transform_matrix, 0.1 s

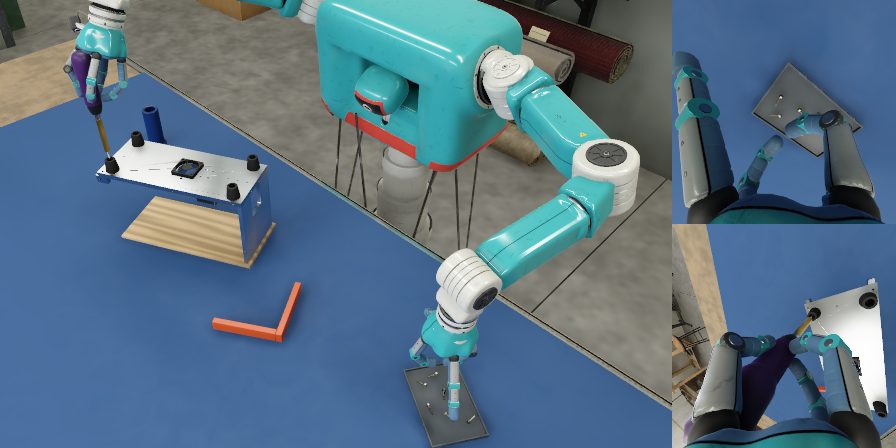R 658 -220 329, 44 5 -90, -70 65 -31, 24, tips 0 -21 121, 17 0 118, 0 16 118, -21 0 120. L 501 486 64, 0 -10 -100, -78 62 -6, 8, tips 0 11 111, 95 0 109, 0 -11 111, -95 0 109. Base. Camera 1054 800 910, -53 -53 -66, -71 70 1
right matrix: -0.562 -0.699 0.443 0.658 -0.762 0.645 0.052 -0.220 -0.322 -0.308 -0.895 0.329; gripper: 0.024; thumb: 0.000 -0.021 0.121; index: 0.017 0.000 0.118; middle: 0.000 0.016 0.118; ring: -0.021 0.000 0.120
left matrix: -0.626 -0.780 0.000 0.501 -0.776 0.623 -0.098 0.486 0.077 -0.061 -0.995 0.064; gripper: 0.008; thumb: 0.000 0.011 0.111; index: 0.095 0.000 0.109; middle: 0.000 -0.011 0.111; ring: -0.095 0.000 0.109
base: 0.000 0.000 0.000

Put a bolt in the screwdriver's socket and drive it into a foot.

right matrix: -0.561 -0.698 0.445 0.659 -0.762 0.645 0.051 -0.222 -0.323 -0.310 -0.894 0.320; gripper: 0.010; thumb: -0.001 0.003 0.105; index: 0.002 -0.011 0.109; middle: -0.011 0.001 0.109; ring: 0.013 -0.009 0.093
left matrix: -0.645 -0.764 -0.010 0.505 -0.764 0.645 -0.018 0.503 0.020 -0.004 -1.000 0.051; index: 0.096 0.000 0.109; ring: -0.096 0.000 0.109
